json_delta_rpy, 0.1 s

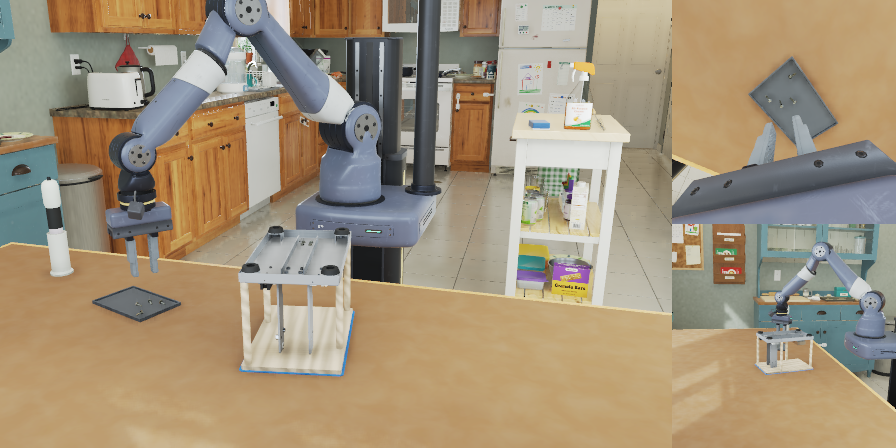R 462 -295 73, -1 0 -100, 76 -64 -1, 27. Base. Camera 1422 395 484, -92 -29 -28, -30 95 0

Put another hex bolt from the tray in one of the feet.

{"arm": {"position": {"x": 0.2, "y": 0.2, "z": -9.4}, "rotation": {"roll": 0.1, "pitch": -0.2, "yaw": 0.8}}}
